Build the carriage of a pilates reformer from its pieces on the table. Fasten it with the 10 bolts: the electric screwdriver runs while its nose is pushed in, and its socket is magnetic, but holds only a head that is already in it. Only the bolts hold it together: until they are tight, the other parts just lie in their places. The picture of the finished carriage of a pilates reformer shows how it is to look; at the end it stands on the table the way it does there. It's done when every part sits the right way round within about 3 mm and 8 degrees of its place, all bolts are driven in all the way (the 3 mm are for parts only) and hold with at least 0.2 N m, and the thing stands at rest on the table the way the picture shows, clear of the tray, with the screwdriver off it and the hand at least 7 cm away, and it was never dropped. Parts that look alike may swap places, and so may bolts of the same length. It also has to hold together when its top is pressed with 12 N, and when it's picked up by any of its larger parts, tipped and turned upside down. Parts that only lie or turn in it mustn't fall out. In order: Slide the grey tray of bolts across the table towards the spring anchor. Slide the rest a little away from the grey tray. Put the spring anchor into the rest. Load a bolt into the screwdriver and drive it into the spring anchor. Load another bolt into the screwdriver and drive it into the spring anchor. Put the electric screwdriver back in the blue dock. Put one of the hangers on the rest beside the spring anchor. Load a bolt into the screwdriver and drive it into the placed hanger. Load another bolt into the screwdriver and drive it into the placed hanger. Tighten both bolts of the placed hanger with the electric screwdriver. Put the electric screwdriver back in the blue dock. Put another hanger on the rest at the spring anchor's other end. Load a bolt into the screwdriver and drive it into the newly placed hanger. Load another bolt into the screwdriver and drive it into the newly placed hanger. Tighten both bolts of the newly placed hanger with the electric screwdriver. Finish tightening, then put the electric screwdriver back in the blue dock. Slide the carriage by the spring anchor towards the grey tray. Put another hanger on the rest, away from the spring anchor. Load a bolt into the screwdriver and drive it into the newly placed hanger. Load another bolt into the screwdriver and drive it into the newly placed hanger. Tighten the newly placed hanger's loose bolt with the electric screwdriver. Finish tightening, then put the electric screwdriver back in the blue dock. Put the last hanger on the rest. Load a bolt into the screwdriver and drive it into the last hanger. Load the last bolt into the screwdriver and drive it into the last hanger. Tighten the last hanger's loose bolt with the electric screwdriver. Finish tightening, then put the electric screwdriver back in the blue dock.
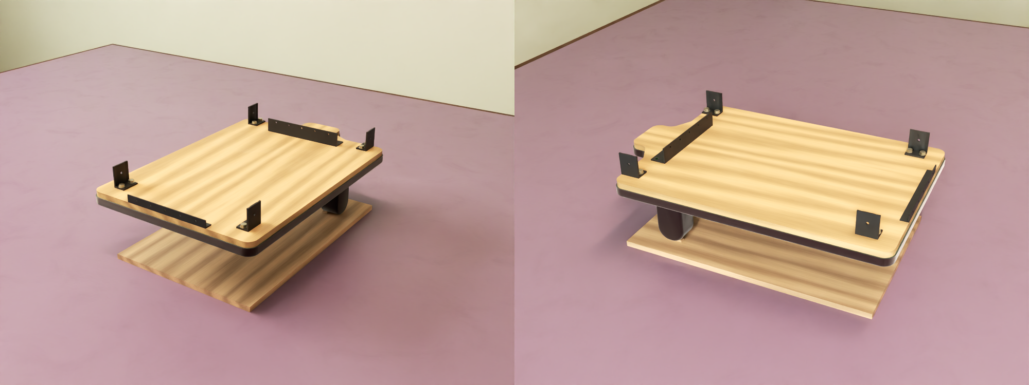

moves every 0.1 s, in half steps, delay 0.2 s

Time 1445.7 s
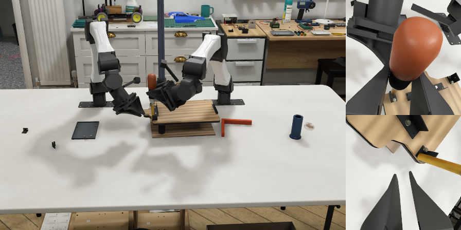C526 R467679623561577480572436472017 L473651621413540527527494596029

L500428516
hold
hold
hold
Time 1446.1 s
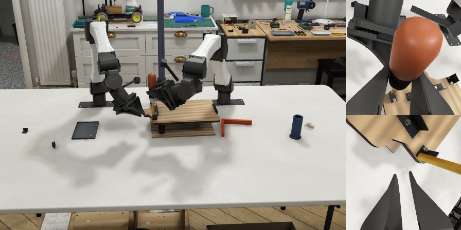C526 R467679623561577480572436472017 L473649622412539527527495596029

hold
hold
hold
hold
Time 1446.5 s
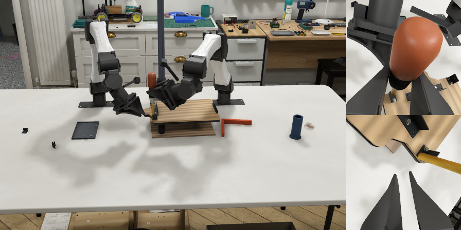C526 R467679623561577480572436473017 L473648622412539527527495596029

hold
hold
hold
hold
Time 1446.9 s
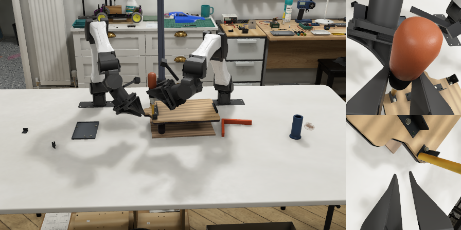C526 R467679623561577480572436473017 L473648622412539527527494596029

hold
hold
L499440514485504514500
L501490506492502502500
L501554497502500487500
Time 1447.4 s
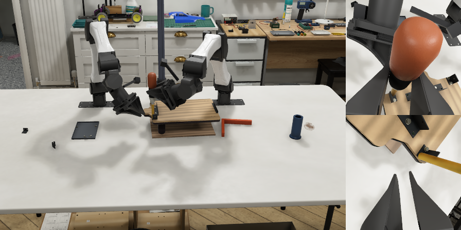C526 R467679623561577480572436473017 L473648622412539527527495596029

L503588493508498479500
L505608492511498472500
L505612492510498471500
L506602494510498473500
